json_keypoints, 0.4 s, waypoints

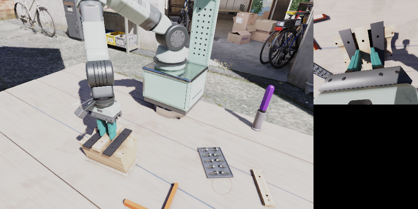R 455 -9 137, 1 0 -100, 15 -99 0, 30. Camera 817 419 596, -72 -45 -53, -55 84 2
{"arm": {"points": [454.2, -9.3, 256.5, 451.5, 15.7, 136.6, 459.1, -33.3, 136.4]}}

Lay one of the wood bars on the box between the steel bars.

{"arm": {"points": [454.0, -9.3, 254.9, 451.9, 11.0, 134.9, 458.1, -28.7, 134.8]}}
